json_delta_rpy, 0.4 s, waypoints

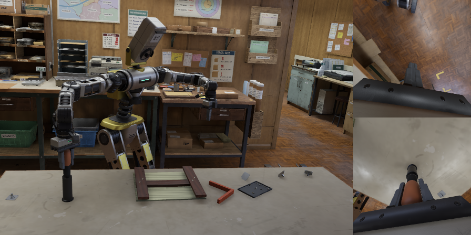R 275 -723 924, 1 0 -100, 0 -100 0, 34. L 424 260 942, 0 -1 -100, 0 100 -1, 0. Base. Camera 1303 -1564 1515, -50 82 -28, 84 54 6

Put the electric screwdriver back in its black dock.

{"right": {"position": {"x": -1.0, "y": 0.3, "z": 0.0}, "grip": 0.59}, "left": {"position": {"x": -0.3, "y": 0.0, "z": 0.2}}, "base": {"forward": 0.2, "left": 0.0, "turn_left": 0.0}}
